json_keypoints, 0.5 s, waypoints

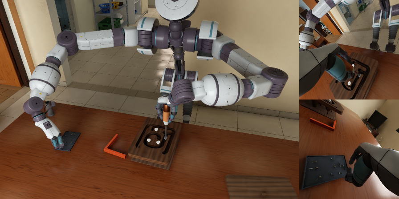R 766 -516 29, 0 0 -100, 51 86 0, 5, tips 24 40 133, 27 76 135, 8 55 92. L 605 56 215, 0 -1 -100, 59 81 -1, 24, tips 21 -37 153, 34 -81 154, 9 -83 154. Base. Camera 1540 242 971, -79 -23 -56, -27 96 -2
{"right": {"points": [765.6, -516.8, 149.3, 759.0, -527.2, 29.2, 772.1, -505.4, 29.3], "thumb": [23.9, 39.7, 133.2], "index": [26.6, 76.4, 134.9], "middle": [8.3, 54.7, 92.4]}, "left": {"points": [605.1, 56.8, 335.3, 617.6, 74.0, 215.2, 591.6, 38.2, 215.5], "thumb": [21.0, -37.1, 152.6], "index": [33.5, -80.9, 154.1], "middle": [8.8, -82.7, 154.2]}, "base": [0.0, 0.0, 0.000]}

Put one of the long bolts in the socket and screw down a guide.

{"right": {"points": [765.5, -516.8, 149.4, 758.9, -527.2, 29.4, 771.9, -505.4, 29.5], "thumb": [24.0, 39.8, 133.2], "index": [26.6, 76.2, 135.2], "middle": [8.3, 54.7, 92.5]}, "left": {"points": [604.7, 56.0, 331.6, 613.0, 67.2, 211.5, 595.7, 43.3, 211.7], "thumb": [23.1, -62.0, 143.7], "index": [31.4, -68.9, 151.1], "middle": [8.7, -69.6, 148.9]}, "base": [0.0, 0.0, -0.001]}
